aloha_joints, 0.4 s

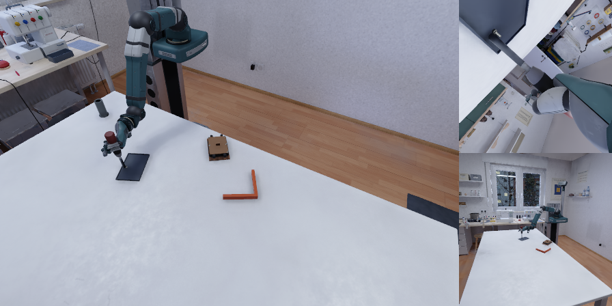R joints 75 71 80 -63 -87, 223 -754 138, -38 -93 0, 92 -38 6, 0, tips 35 65 102, 21 40 65, 6 40 64. Torso joints 641. Base. Camera 942 -1101 780, -31 63 -71, 89 46 2
[1.316, 1.235, 1.403, -1.104, -1.523, 0.00, 0.035, 0.065, 0.102, 0.021, 0.040, 0.065, 0.006, 0.040, 0.064, 0.641, 0.000, 0.000, 0.000]

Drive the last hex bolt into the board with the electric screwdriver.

[1.302, 1.232, 1.418, -1.118, -1.518, 0.00, 0.034, 0.066, 0.102, 0.022, 0.049, 0.059, 0.005, 0.046, 0.059, 0.641, 0.000, 0.000, 0.000]
